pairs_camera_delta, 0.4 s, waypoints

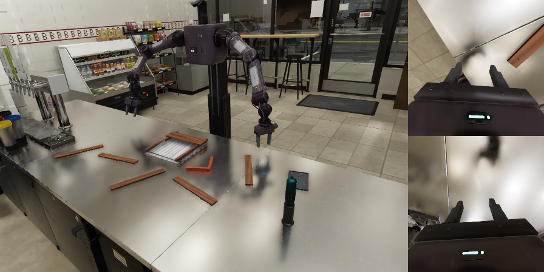R -566 -168 1973, -21 96 21, 94 26 -22, 60. L 353 47 1516, 6 91 42, -92 21 -33, 64. Base. Camera 751, -6 -91 -42

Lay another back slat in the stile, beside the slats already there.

R: position x=-2 y=-1 z=+2 rotation rx=-0.1 ry=+0.0 rz=-0.1 | L: position x=-2 y=-3 z=+1 | base forward=-8 left=+34 turn_left=-3.3
